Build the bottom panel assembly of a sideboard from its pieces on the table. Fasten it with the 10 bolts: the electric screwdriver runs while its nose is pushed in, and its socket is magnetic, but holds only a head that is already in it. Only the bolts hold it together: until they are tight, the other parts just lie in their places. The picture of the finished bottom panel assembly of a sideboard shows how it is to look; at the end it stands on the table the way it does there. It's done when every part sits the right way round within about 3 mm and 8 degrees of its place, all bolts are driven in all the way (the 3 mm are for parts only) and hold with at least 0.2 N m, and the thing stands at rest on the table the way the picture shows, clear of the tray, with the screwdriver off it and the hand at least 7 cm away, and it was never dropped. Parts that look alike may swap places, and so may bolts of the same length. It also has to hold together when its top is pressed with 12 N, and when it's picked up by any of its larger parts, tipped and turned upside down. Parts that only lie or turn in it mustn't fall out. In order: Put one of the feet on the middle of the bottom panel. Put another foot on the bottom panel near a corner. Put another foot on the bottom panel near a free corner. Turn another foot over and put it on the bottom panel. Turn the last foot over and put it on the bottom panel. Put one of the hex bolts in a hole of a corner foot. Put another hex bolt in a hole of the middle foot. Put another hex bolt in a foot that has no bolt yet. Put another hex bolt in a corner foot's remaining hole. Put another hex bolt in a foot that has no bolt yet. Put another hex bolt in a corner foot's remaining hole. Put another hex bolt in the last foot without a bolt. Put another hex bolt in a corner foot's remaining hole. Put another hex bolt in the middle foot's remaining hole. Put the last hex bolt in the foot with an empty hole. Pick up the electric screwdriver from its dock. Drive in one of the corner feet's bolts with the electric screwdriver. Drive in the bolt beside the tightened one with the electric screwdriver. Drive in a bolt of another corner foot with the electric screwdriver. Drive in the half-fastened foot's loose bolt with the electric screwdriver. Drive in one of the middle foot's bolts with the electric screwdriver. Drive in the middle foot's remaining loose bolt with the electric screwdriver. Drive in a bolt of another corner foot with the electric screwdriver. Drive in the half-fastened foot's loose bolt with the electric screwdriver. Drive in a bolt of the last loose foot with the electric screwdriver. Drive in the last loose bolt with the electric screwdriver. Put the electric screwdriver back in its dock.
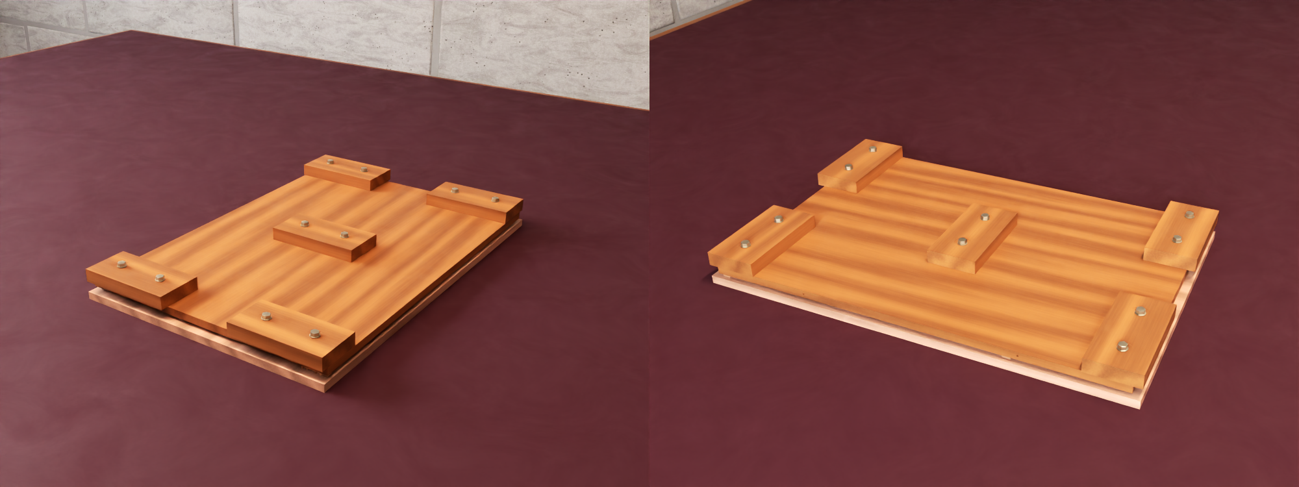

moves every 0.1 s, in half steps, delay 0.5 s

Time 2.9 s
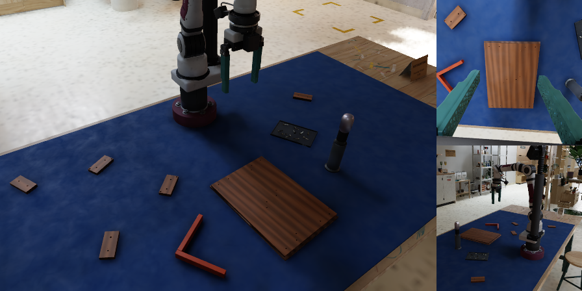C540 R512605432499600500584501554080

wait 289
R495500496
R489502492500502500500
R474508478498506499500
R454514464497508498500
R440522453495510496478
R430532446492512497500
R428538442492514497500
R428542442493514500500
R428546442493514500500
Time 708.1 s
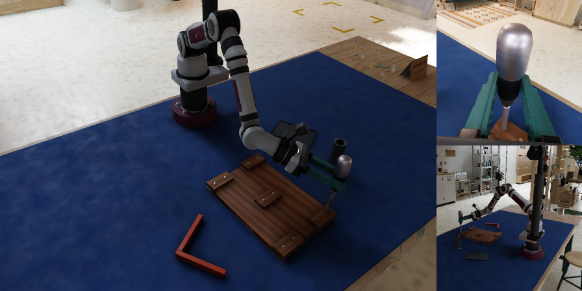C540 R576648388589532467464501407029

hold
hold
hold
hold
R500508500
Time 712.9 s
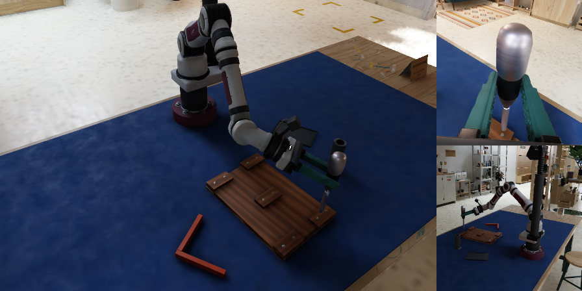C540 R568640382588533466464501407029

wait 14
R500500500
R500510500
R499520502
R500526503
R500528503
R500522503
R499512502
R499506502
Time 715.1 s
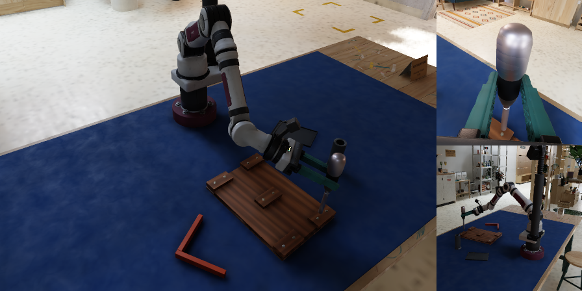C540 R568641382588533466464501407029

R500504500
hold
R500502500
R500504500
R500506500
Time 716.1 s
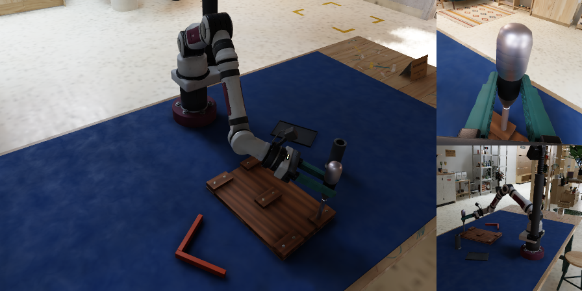C540 R568648382588533466464501407029

hold
R500504500
hold
hold
hold
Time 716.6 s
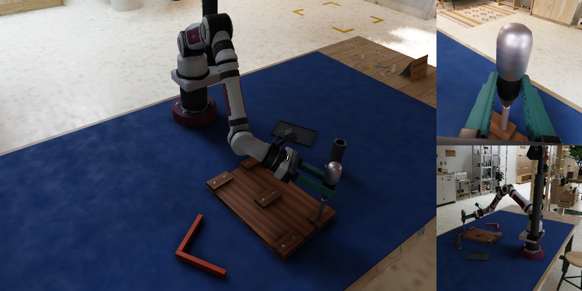C540 R568648382588532467464501407029

hold
hold
hold
hold
hold
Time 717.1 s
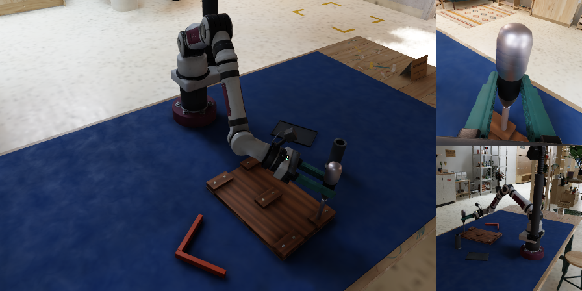C540 R568648382588532466464501407029

hold
hold
hold
hold
hold
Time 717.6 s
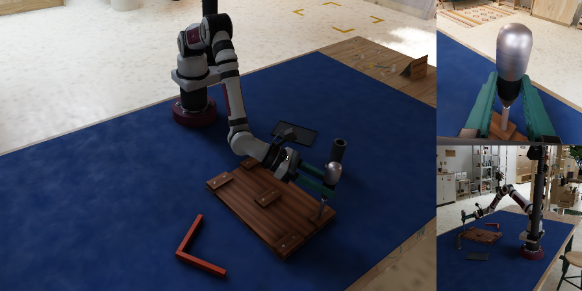C540 R568648382588532466464501407029

hold
hold
hold
hold
hold
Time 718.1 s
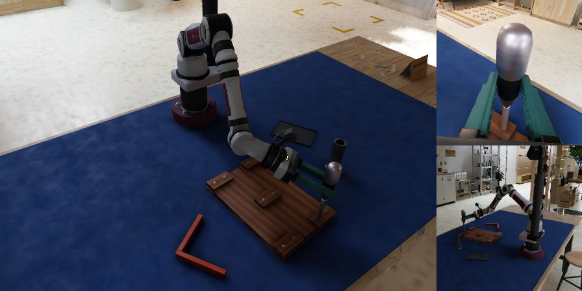C540 R568648382588532466464501407029

hold
hold
hold
hold
hold
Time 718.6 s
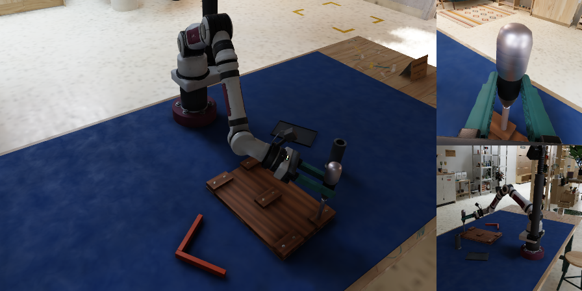C540 R568648382588532466464501407029

hold
hold
hold
hold
hold
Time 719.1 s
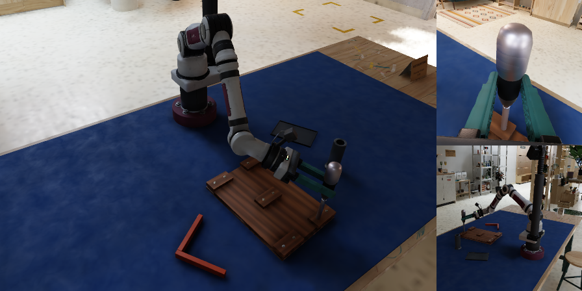C540 R568648382588532466464501407029

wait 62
R500504503499500502500
R504504508493500502500
R507502518485500507500
R512498528476500509500
R514500535472500512500
R516504536469498512500
R514506538468498514500
R516508536469498512500
R512500531476498512500
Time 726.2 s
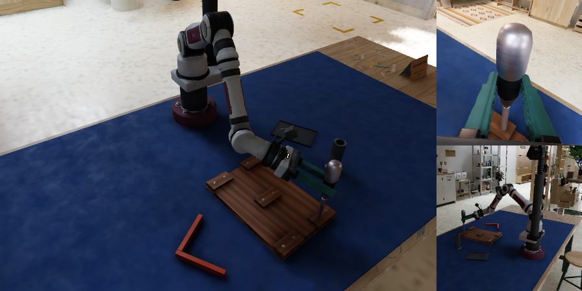C540 R569648384588532464464495407029

R506488519485498507500
R508472516
R514456525504500498500
R522444541511500495500
R530440557518500493500
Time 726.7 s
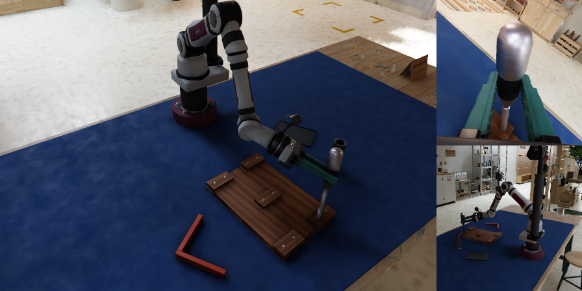C540 R572649393584530455466465413029

R538440567520498493500
R540442574522498491500
R542448578523498489500
R543452581524500491500
R545458585524500491500
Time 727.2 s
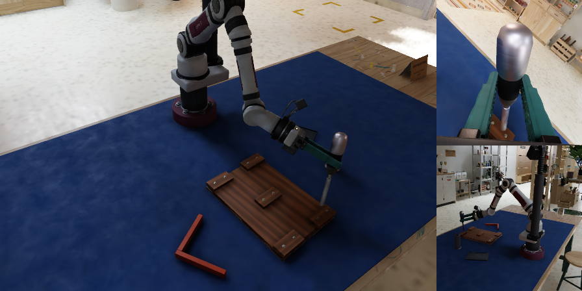C540 R575641400584530454467462414029

R545464588525498489500
R541482580523498489500
R534506562519498491500
R522532541514498495500
R511554518
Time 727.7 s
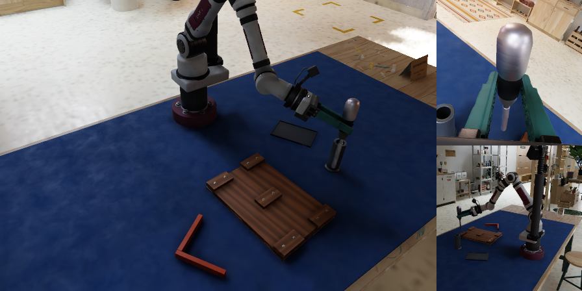C540 R585627419586532460464481409029

R504564505
R500566500
R499560502
R499554502
R500550500
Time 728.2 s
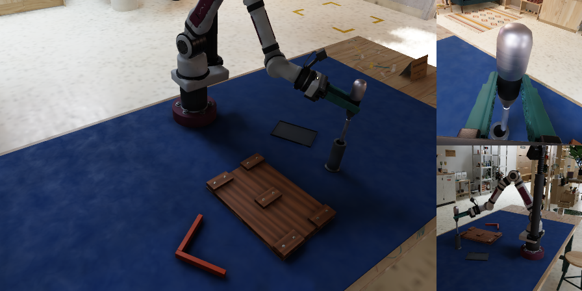C540 R595626436588533466464500407029

R500546500
R500540500
R500530500
R497522500
R497512500
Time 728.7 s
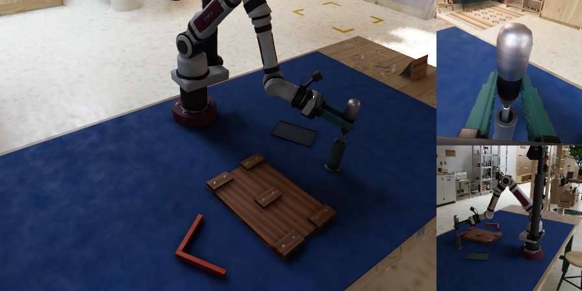C540 R595642437588533467464501407029

R497514500
hold
R497516500501500506531
hold
hold
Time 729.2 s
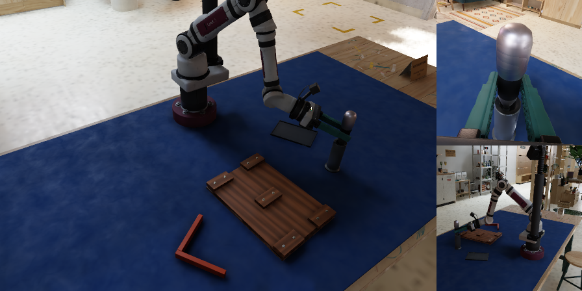C540 R595650437589532467464501407029

hold
hold
hold
hold
hold
hold
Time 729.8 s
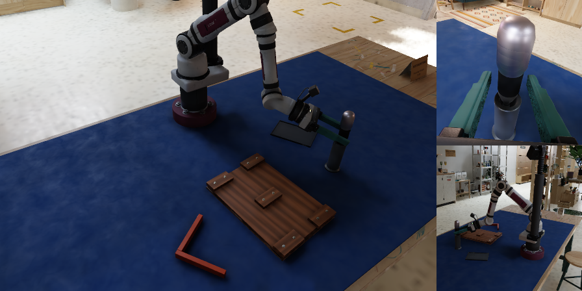C540 R595652437589533467465501407056

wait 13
R499498502
R492496504
R482494507
R466488512
R455484517
R450482521
R454484519
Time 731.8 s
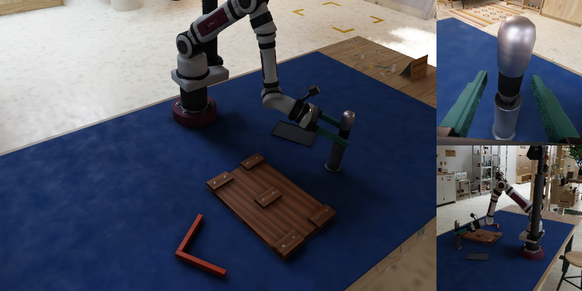C540 R595652437588533467464501407060

R466486512
R480490507
R489496505
hold
hold
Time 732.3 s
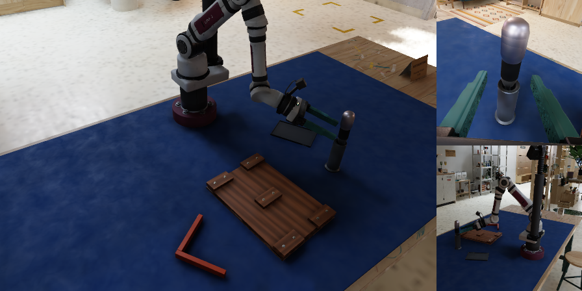C540 R585648442588533467464501407060

hold
hold
hold
hold
hold
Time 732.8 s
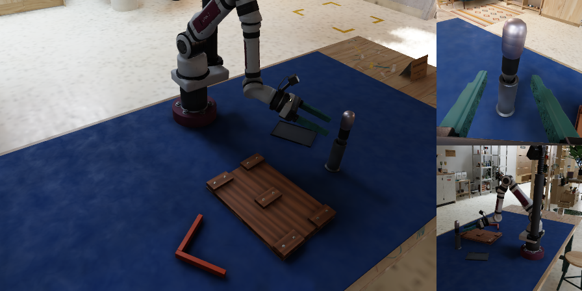C540 R581647443588533467464501407060

hold
hold
hold
hold
hold
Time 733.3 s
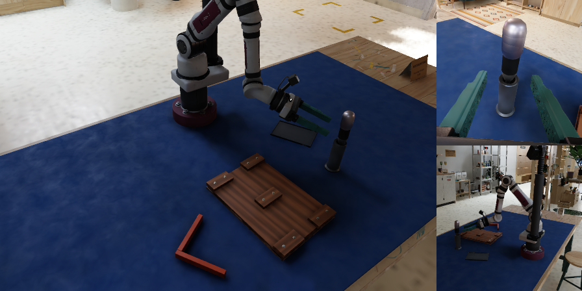C540 R581647443588533467464501407060

hold
hold
hold
hold
hold
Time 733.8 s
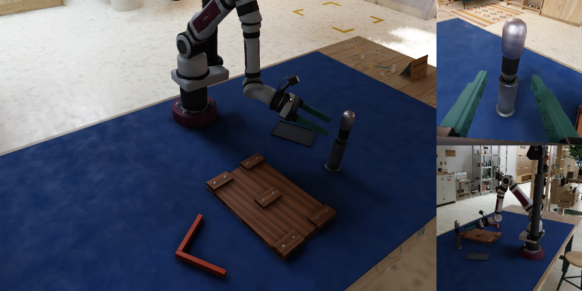C540 R581647443588533467464501407060

done
